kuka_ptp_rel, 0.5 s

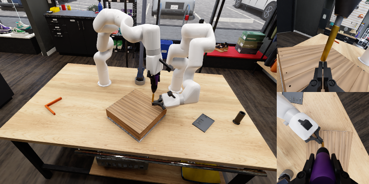R joints 74 17 -31 81 11 74 -15, 449 121 348, 11 16 -98, 85 -53 1, 36. L joints 2 12 -9 148 95 85 -143, 439 142 157, 23 -97 -9, -92 -25 29, 2. Camera 1147 87 807, -78 -7 -63, -11 99 3

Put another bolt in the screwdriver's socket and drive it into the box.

R: PTP_REL {A1 -0.09, A2 -0.04, A3 0.00, A4 0.19, A5 0.01, A6 -0.14, A7 -0.14}
R: GRIP(0.0)
L: PTP_REL {A1 0.22, A2 -0.82, A3 0.03, A4 0.33, A5 0.77, A6 -1.31, A7 -12.35}
L: GRIP(0.0)
